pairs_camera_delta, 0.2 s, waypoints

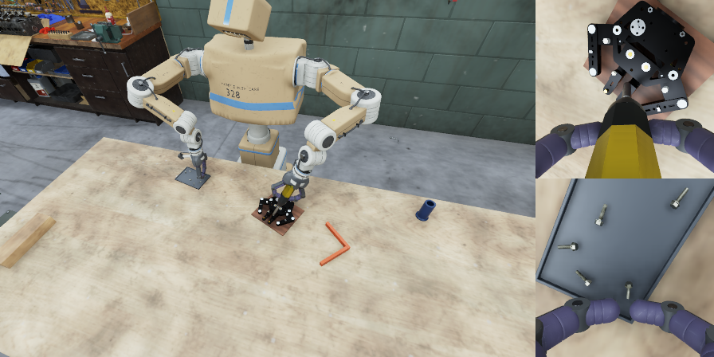R -309 -18 1255, 4 68 73, 4 -73 68, 7, tips 0 -12 130, 0 11 131. L 59 76 984, -35 63 69, 94 25 24, 28, tips 0 23 130, 0 -21 130. Base. Camera 916, -5 -68 -73

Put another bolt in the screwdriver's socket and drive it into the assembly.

R: position x=+0 y=+0 z=+0 grip=+1 thumb thumb_x=+0 thumb_y=+0 thumb_z=+0 index index_x=+0 index_y=+0 index_z=+0 | L: position x=+1 y=-6 z=-7 rotation rx=+0.0 ry=+0.1 rz=+0.0 grip=-15 thumb thumb_x=+0 thumb_y=-16 thumb_z=-9 index index_x=+0 index_y=+24 index_z=-14 | base forward=+0 left=+0 turn_left=+0.0
